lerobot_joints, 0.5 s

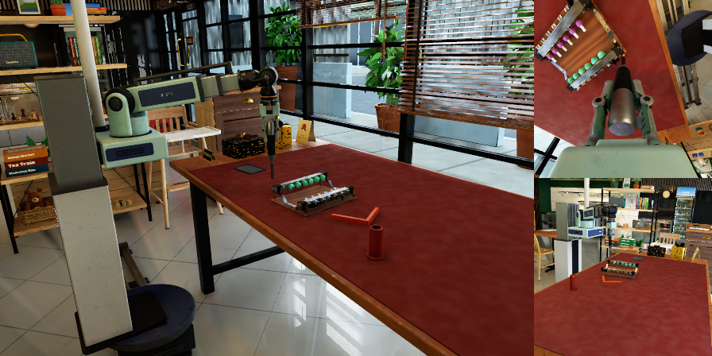R joints 36 97 48 48 1 -97 -99, 497 -324 259, 1 -1 -100, -89 46 -1, 29. Torso joints 685. Base. Camera -264 -1641 593, 46 83 -31, 87 -50 -4
{"j1.pos": 36.1, "j2.pos": 97.4, "j3.pos": 47.9, "j4.pos": 47.9, "j5.pos": 0.6, "j6.pos": -97.1, "j7.pos": -98.6, "grip.pos": 31, "t1.pos": 685.0, "forward.pos": 0.0, "left.pos": 0.0, "turn_left.pos": 0.0}

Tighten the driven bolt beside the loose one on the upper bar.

{"j1.pos": 36.0, "j2.pos": 95.5, "j3.pos": 48.3, "j4.pos": 48.3, "j5.pos": 0.5, "j6.pos": -95.7, "j7.pos": -98.6, "grip.pos": 1, "t1.pos": 685.1, "forward.pos": 0.0, "left.pos": 0.2, "turn_left.pos": 0.0}
